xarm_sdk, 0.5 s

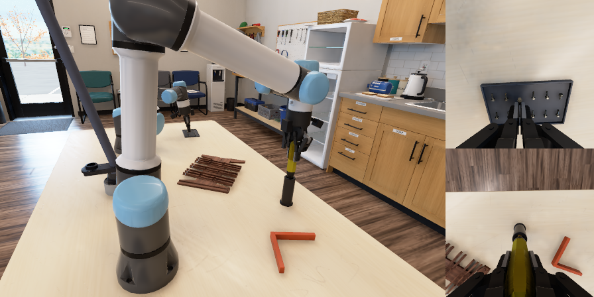R 566 -300 200, 0 0 -100, -2 -100 0, 29. L 433 570 40, 18 -3 -98, 18 98 0, 2. Camera 39 -926 521, 36 85 -37, 92 -38 3
right.set_servo_cartesian([566.4, -299.8, 200.3, 179.9, 0.0, -1.0])
right.set_gripper_position(284)
left.set_servo_cartesian([433.0, 570.3, 40.0, 179.9, 10.4, 169.4])
left.set_gripper_position(19)

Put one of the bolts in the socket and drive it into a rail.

right.set_servo_cartesian([564.7, -297.2, 298.8, 179.9, 0.0, -1.0])
right.set_gripper_position(187)
left.set_servo_cartesian([437.9, 519.6, 84.7, 189.1, 2.9, 178.5])
left.set_gripper_position(0)
